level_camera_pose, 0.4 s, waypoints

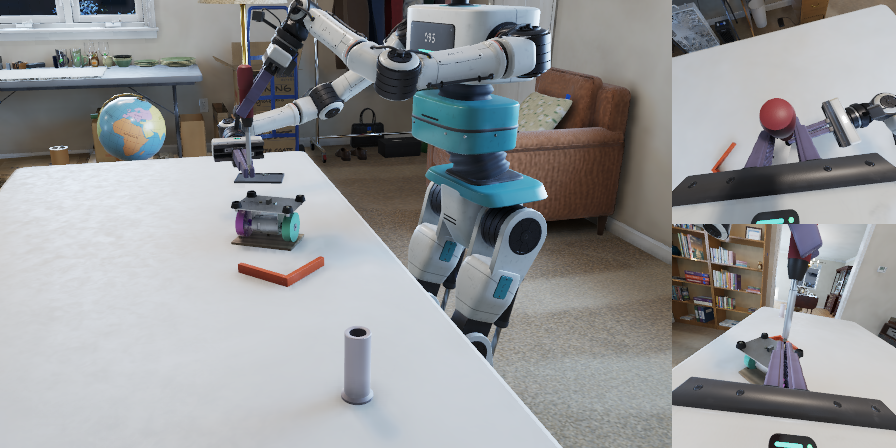R -211 421 1514, 30 17 -94, -95 0 -31, 3. L -215 270 1503, -57 82 -8, -13 0 99, 30. Base. Camera 572, 0 34 94, 100 0 0
R447605629530517406405500469003 L446568626443582492487500599030 B500500500

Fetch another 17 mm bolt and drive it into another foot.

R447605629530517406405499469004 L446568626443582492487500599000
